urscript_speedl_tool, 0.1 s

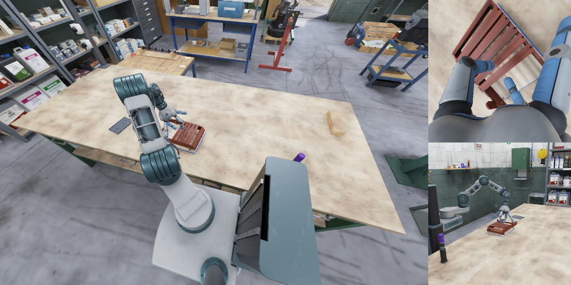R -233 686 620, 36 92 -13, -87 39 31, 36, tips 0 -27 158, 124 0 138, 0 27 158, -124 0 138. Base. Head -75 54. Camera 779, 0 81 59, 100 0 0

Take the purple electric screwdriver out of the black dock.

speedl(in_tool([0.003, -0.003, -0.068, -0.49, 0.00, -0.02]), a=5)
rq_move(198)
set_thumb([0.000, 0.000, 0.000])
set_index([0.000, 0.000, 0.000])
set_middle([0.000, 0.000, 0.000])
set_ring([0.000, 0.000, 0.000])
set_base([0.000, 0.000, 0.00])
set_head([0.00, 0.00])
